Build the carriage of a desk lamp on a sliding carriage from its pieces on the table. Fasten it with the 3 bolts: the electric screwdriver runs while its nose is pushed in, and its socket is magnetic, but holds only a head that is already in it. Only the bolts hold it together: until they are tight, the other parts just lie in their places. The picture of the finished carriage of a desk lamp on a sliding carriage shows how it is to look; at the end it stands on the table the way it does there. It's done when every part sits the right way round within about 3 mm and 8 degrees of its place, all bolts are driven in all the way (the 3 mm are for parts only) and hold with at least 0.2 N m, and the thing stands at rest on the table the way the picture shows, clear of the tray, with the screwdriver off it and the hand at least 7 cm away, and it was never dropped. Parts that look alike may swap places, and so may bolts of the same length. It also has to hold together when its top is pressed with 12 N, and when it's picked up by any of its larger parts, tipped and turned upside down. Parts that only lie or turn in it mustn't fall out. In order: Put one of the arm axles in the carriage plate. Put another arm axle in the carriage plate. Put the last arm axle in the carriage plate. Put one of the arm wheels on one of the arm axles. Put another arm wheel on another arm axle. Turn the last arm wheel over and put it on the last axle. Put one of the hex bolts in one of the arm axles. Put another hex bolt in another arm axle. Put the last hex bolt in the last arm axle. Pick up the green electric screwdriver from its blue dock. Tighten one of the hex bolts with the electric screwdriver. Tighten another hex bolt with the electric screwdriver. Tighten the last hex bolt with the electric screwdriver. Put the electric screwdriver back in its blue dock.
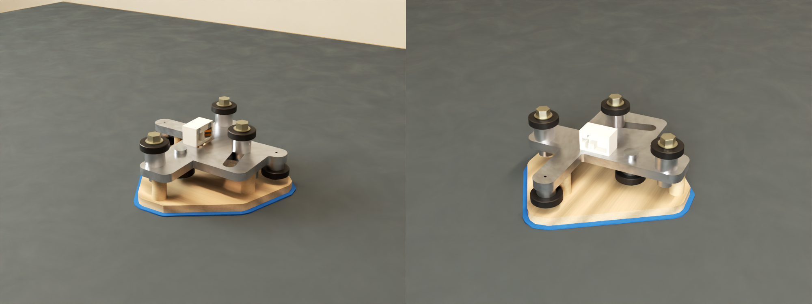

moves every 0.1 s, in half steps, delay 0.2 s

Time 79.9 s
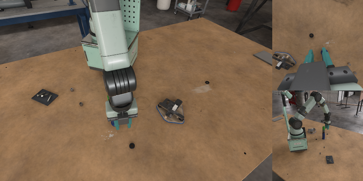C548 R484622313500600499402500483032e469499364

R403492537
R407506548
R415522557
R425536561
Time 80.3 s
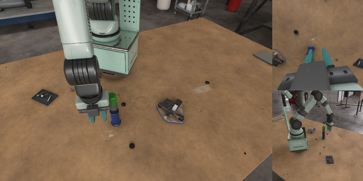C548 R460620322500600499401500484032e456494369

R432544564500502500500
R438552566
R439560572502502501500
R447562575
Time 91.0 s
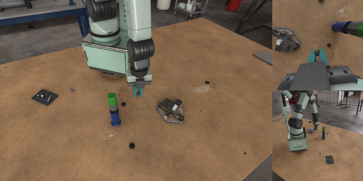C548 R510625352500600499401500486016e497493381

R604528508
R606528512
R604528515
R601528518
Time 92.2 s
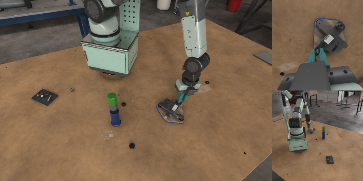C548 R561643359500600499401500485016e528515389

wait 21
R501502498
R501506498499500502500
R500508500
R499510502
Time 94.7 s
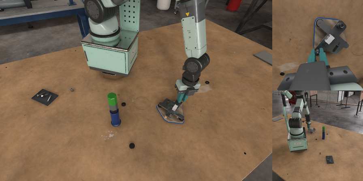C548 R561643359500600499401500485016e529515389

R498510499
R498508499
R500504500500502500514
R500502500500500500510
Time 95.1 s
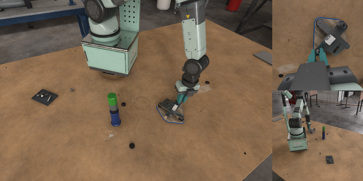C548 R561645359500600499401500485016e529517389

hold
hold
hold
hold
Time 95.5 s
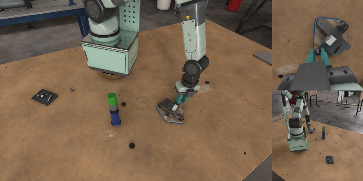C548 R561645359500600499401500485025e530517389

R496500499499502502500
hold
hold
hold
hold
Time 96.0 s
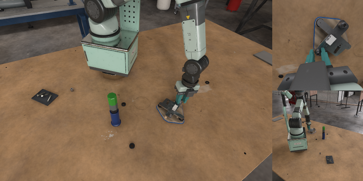C548 R561645359500600499401500485025e530517389

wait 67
R498498499
R498492499
R496482495
R491474488
R480468473
R466470455
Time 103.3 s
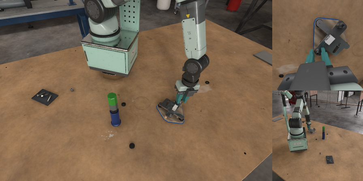C548 R560643359500600499401499485026e528515389

R453474440500502500500
R441480426
R433484423500502500506
R426488425500502500500
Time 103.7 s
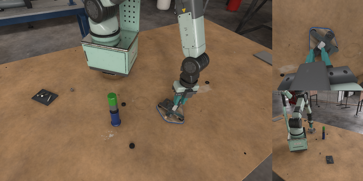C548 R552637348500600498401499486026e520511382

R421488431500502500500
R417486433500502500500
R414486438500502500500
R413488443500502500500
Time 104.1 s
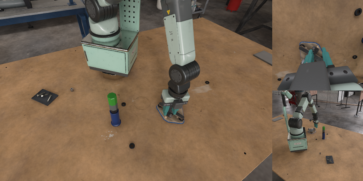C548 R535634332500600499401500488032e509509373

R407488448500502500500
R403488455500502500500
R403488463500502500500
R400488468
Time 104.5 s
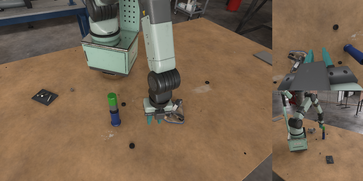C548 R516631320500600499401500489032e495507366

R401488476500502500500
R400488483500504500500
R398490489
R395496497
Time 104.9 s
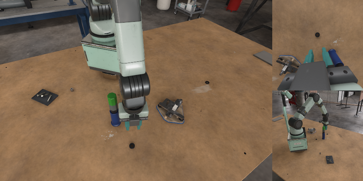C548 R494628314500600499400500491032e481504362

R397500508502502501500
R392506517
R396510525499502502500
R399514532499502502500
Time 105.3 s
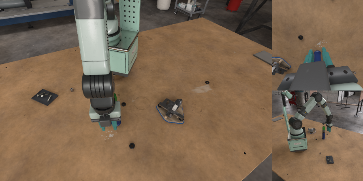C548 R471628315500600499400500492032e467502361

R403514540500502500500
R403516547500504500500
R411516553
R416516559502502501500
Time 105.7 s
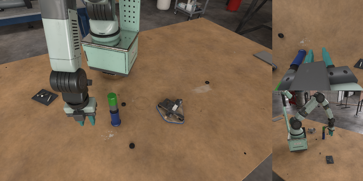C548 R449631322500600499400500494032e453501363

R420516567
R424516575500502500500
R430518580500504500500
R437522585
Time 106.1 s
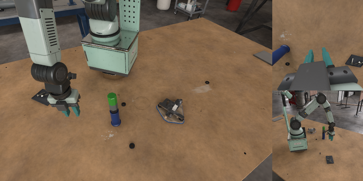C548 R429635338499600499400499496032e439500367

R448524586500502500500
R455524591500502500500
R464522595
R471522603502502501500
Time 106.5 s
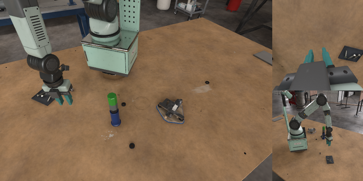C548 R418639355500600499400500498032e425501372

R479520594500504500500
R484520585
R489518569
R495514544
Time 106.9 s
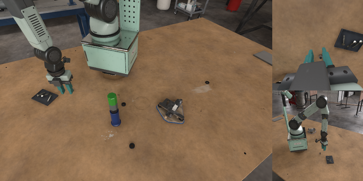C548 R413644375500600499400500500032e413504377

R499508524
R500504510
hold
hold
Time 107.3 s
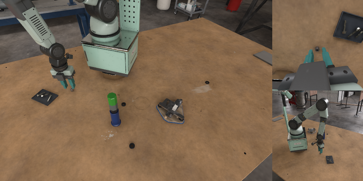C548 R412646384500600499400500500032e410506378

hold
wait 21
R500502500
R501508498
R504514498
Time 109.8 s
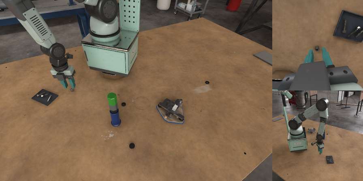C548 R412647384500600499400500500032e410506378

R504522498
R503526500
R500524500
R500520500
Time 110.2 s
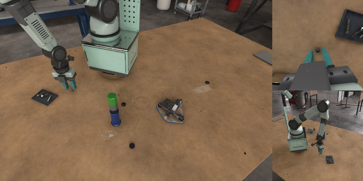C548 R412651384500600499400500500032e409511375

R500512500
R500504500
hold
R500500500500502500468
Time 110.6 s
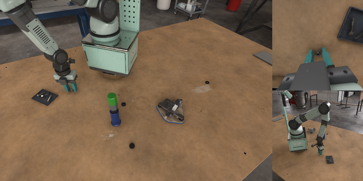C548 R412654384500600499400500500032e408514373

hold
hold
hold
hold
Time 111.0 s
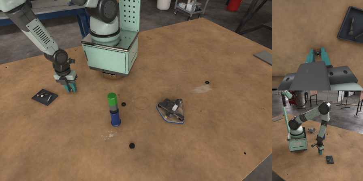C548 R412654384500600499400500501016e408514373

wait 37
R500494497
R502486491
R502478474
R503472455
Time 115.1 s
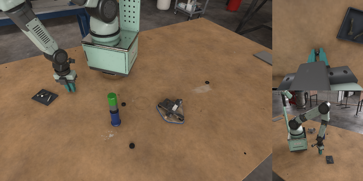C548 R412652382500600499400500500016e409513374

R507466430
R515462414501498498500
R523460405
R533464410
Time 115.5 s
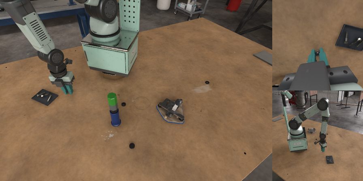C548 R414645369500600499400500500016e418505373

R539462407
R544462411
R553462415
R560466423
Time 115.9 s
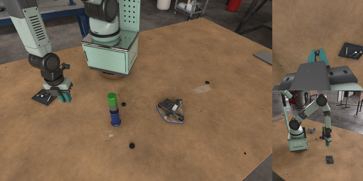C548 R422637349500600499400500500016e431500370

R568466426
R573466432
R578466439
R583464442
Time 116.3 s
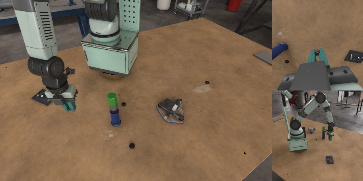C548 R439628331500600499400500500016e445497367

R583466452
R590468460500498500500
R594474471
R597480480
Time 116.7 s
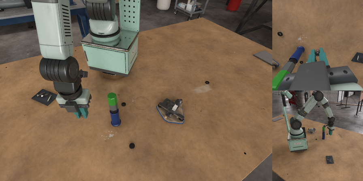C548 R455622322500600499400500499016e458495367

R601486485
R602492494e570502507
R604498500
R606504509
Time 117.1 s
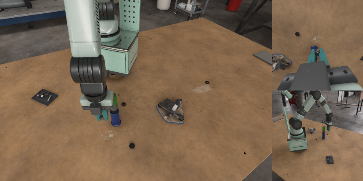C548 R479618319500600500400500499016e473495368

R605512516
R599520524
R598530533
R590536540
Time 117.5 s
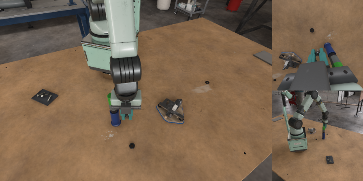C548 R499621322500600500400500499016e487497370

R588538546
R583536549
R581540555
R576540562
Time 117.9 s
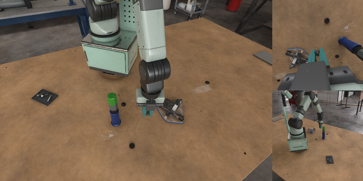C548 R521630333500600499400500499016e500502373

R573542569500498500500
R567542570
R556538562
R546530552
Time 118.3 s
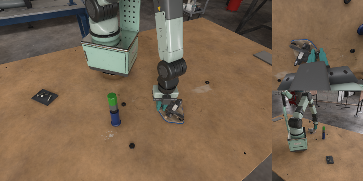C548 R536639347500600499400500498016e513507378

R531520538
R519512522
R508506509
hold
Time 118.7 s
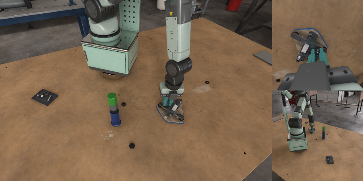C548 R542643354500600499400500498016e520511382

R500498500
hold
hold
hold
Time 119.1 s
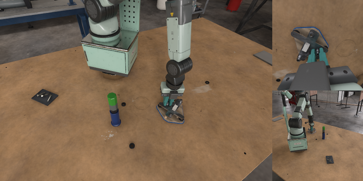C548 R542643354500600499400500498016e520511382

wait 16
R500502500
hold
R502506501
R502510501499500502500
R500512500
hold
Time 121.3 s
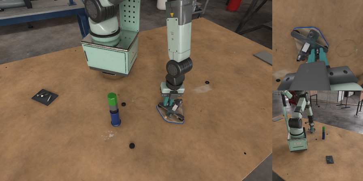C548 R542644355500600499400500498016e521512382

R500504497500500500514
R500502500500500500510
R500502500
hold
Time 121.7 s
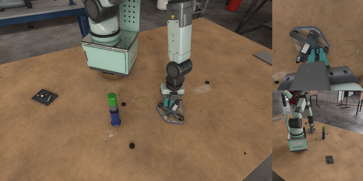C548 R542645354499600499400499498020e521512382

hold
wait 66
R500494500
R500488500
R497478498
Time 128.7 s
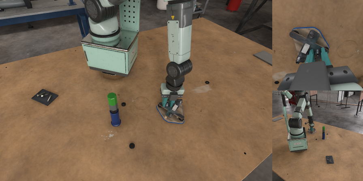C548 R542645354499600499400499498026e521512382

R490470490500498500500
R476468472500496500500
R463472455500494500500
R448484439500490500500
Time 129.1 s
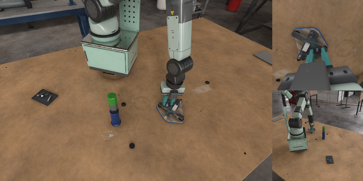C548 R541640353500600499400499497026e518508382

R435494427500488500512
R430504420501488498500
R431510421501488498500
R431516421500488500500
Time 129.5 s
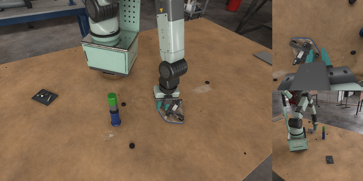C548 R527637337500600499401500489034e506508372

R433520420500488500500
R428530419500488500500
R430538423500488500500
R441536436500488500500
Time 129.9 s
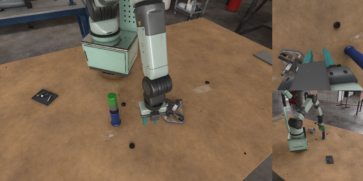C548 R513641321500600499402500481038e494515360

R446534442499490502500
R462526457
R476518472500496500500
R490508487
